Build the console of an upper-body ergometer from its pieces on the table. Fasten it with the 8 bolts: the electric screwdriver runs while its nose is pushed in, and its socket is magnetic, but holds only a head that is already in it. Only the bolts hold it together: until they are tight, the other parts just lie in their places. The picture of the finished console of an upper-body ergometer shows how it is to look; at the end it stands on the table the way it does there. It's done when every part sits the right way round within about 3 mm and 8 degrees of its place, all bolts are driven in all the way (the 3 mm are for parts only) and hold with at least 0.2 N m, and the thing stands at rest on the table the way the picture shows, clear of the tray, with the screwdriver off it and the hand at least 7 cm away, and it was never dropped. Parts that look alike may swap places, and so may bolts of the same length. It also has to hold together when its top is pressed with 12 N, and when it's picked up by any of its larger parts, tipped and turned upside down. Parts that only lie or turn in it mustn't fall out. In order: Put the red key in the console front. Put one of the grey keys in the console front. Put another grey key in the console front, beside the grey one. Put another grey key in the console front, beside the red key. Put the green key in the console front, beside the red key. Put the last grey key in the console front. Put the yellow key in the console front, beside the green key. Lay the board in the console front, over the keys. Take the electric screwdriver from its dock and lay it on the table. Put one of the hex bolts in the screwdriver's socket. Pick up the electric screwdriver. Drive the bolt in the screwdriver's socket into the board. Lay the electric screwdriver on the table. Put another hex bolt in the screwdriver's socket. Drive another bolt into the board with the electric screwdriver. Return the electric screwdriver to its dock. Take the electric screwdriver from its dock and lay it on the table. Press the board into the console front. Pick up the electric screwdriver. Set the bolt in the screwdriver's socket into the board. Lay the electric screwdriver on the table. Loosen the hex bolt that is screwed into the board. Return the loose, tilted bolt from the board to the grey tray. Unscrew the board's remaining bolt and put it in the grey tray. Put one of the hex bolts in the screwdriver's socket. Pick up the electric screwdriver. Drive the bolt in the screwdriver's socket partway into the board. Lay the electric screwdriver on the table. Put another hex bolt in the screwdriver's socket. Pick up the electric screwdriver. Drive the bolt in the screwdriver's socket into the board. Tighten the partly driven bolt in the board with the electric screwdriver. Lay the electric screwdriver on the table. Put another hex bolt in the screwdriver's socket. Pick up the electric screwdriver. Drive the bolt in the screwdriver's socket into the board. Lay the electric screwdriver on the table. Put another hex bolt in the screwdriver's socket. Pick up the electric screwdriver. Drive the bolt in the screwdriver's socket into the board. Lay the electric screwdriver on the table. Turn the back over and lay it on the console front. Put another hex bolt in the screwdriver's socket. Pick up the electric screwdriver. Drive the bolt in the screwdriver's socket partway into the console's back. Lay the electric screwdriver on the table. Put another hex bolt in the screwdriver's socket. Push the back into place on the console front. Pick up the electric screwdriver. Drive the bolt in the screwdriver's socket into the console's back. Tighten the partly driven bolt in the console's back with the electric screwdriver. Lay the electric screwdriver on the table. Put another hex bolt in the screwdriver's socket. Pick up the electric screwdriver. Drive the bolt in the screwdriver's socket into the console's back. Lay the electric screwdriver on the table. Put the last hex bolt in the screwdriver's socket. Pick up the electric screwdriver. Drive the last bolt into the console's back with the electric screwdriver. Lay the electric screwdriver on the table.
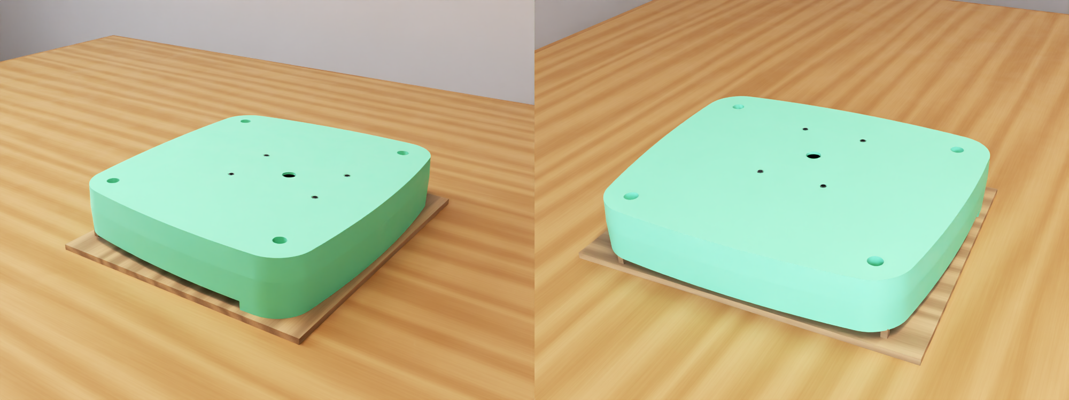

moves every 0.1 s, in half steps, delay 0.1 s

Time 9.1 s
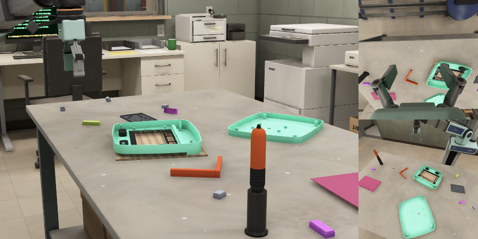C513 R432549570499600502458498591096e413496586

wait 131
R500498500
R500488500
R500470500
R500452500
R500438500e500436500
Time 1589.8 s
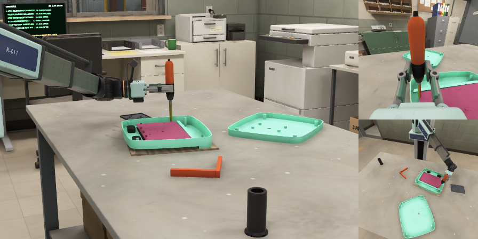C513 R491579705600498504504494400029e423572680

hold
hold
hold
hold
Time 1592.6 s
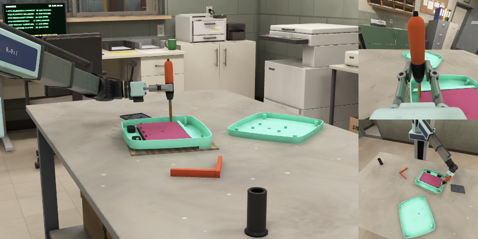C513 R490580709600497505504481402029e423573683

hold
hold
hold
hold
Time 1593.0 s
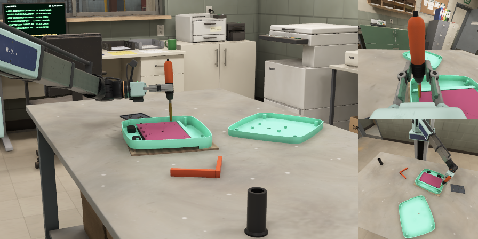C513 R490580709600496505504481402029e423574683

hold
R500498500
hold
R500496500
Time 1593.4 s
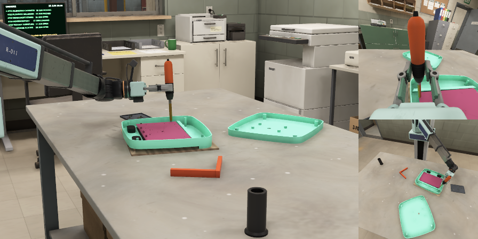C513 R490580709600497505504481402029e423574683

R498494501
hold
R498492501
R498492501
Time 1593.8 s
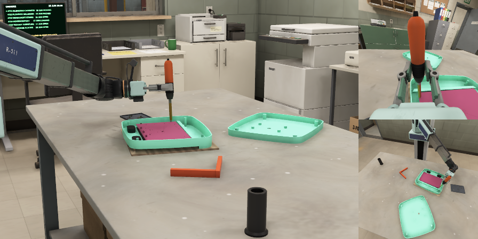C513 R490579709600497505504481402029e423573683

hold
R500494500
R500494500
hold
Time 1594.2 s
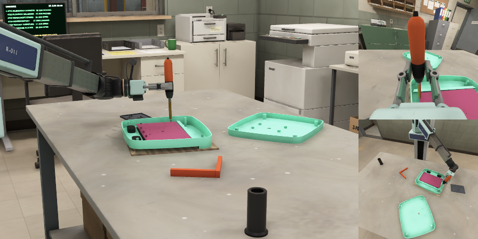C513 R490578709600497505504481402029e423572684

hold
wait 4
R501492502
R500482504
R498472505
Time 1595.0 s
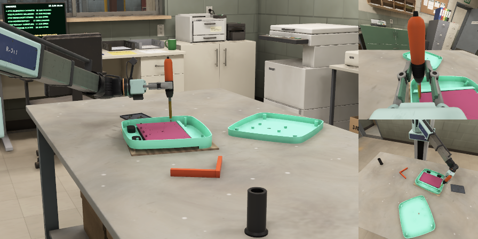C513 R490577710600497505504481402029e423572684

R498470505
R497474503
hold
hold
